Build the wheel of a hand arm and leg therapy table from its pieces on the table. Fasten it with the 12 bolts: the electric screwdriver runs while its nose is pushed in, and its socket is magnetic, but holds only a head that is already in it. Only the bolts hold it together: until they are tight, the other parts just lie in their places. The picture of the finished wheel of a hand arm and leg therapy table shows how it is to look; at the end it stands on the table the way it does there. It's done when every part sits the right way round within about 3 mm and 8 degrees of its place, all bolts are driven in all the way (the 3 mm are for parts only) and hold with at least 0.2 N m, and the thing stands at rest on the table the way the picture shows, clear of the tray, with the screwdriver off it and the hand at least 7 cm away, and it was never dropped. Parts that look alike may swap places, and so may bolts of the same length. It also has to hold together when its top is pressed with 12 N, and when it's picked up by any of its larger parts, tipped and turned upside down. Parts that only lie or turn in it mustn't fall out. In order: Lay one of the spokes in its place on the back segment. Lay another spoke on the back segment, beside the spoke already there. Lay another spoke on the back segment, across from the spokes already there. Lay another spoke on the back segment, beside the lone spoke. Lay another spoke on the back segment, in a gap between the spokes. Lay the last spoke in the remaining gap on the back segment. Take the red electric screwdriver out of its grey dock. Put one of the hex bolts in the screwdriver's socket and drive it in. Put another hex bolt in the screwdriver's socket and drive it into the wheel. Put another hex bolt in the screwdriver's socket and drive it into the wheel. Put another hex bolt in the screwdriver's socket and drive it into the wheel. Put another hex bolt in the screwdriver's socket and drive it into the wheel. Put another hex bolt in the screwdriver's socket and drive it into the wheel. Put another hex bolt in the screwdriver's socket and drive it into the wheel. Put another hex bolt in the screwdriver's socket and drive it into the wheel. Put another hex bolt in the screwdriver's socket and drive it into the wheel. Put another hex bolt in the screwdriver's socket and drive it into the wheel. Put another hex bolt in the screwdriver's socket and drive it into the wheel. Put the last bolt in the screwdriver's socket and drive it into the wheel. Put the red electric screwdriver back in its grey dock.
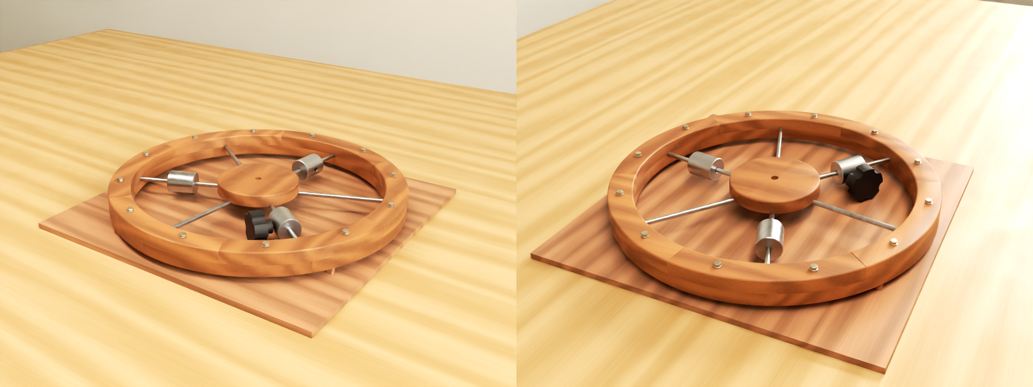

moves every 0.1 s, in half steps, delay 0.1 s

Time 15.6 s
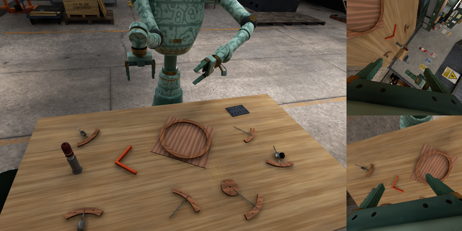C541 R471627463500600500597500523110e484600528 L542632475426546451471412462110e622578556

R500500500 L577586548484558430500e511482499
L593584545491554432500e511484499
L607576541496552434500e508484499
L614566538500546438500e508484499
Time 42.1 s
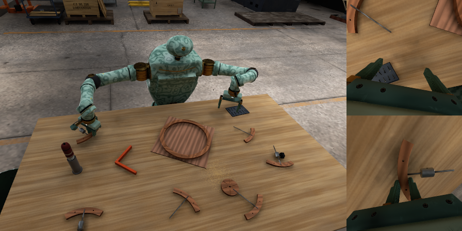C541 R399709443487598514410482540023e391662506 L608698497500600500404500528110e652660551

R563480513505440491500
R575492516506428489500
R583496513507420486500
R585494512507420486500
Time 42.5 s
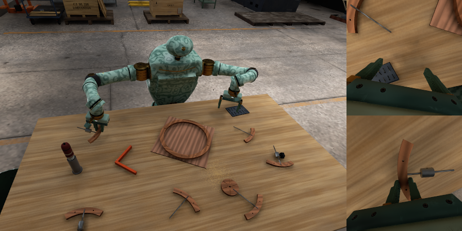C541 R414705445487599511401489490023e391661504 L608698497500600500404500528110e652660551

R588494515505418487500
R591494516504418489500
R588494515504418489500e517490475
R586494516504418489500
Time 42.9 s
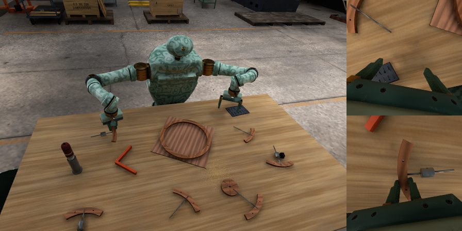C541 R433704448490599508425498434023e394660500 L608698497500600500404501528110e652659552

R584492517504418489500
R583494517504418489500
R589492517502418490500
R590490514500420491500
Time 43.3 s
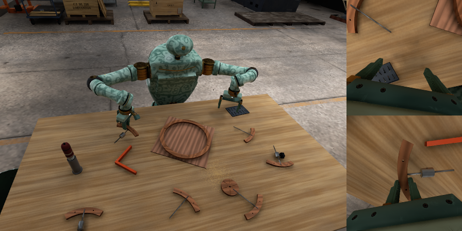C541 R451703452493600506478504403023e400659493 L608698497500600500404500528110e652659552

R590490514500418491500
R585492514501418493500
R584494515501418493500
R583494513499420494500
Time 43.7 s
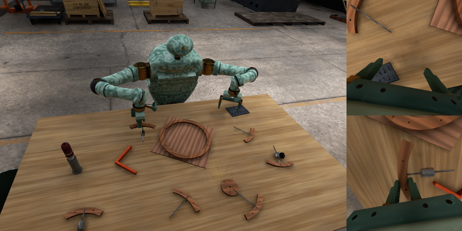C541 R468701455495600503532504405023e407657486 L608698497500600500404501528110e652659552

R583494513498420495500
R581496514498422495500
R572504513499432494500
R562512511498446496500
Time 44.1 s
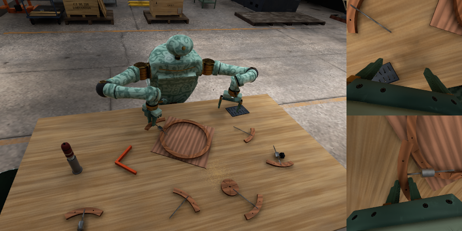C541 R488701458498600500584501446023e420655476 L608698497500600500404501528110e652659552

R543522507499466498500
R525526502499482498500
R511522499
R504512500499498498500
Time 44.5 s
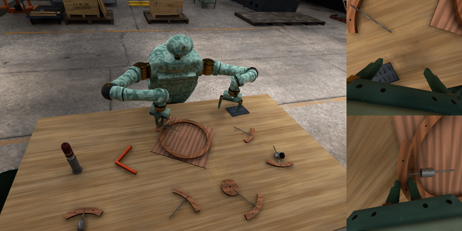C541 R496705459499600499594500466023e425656473 L608698497500600500404500528110e652659552

hold
hold
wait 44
R500498500
R506500499
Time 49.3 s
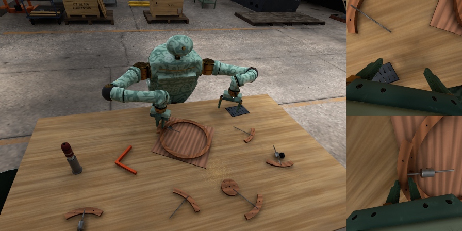C541 R496707459500600499594499467023e425658473 L608698497500600500404500528110e652659552

R514500496
R517502494
R515504495
R512508497
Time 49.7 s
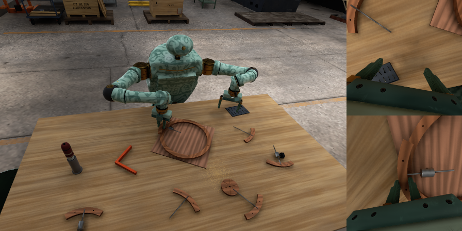C541 R499708458500600499594500467023e428658472 L608698497500600500404500528110e652659552

R506512499
R504512500
R504508500
R504506498502500499500
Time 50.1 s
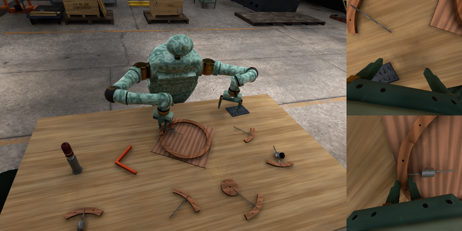C541 R501711457500600499594500467023e430659471 L608698497500600500404500528110e652659552

R504506498
R503504501
R501502502
hold
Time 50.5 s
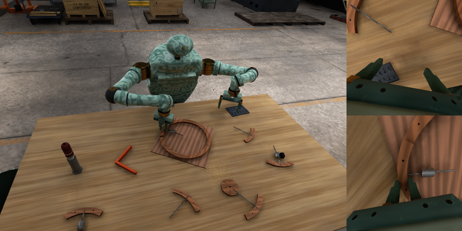C541 R501712457500600499594500467023e430660471 L608698497500600500404500528110e652659552

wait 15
R501500502
R503500501
hold
R503500501500500500514
R501500502499500498510
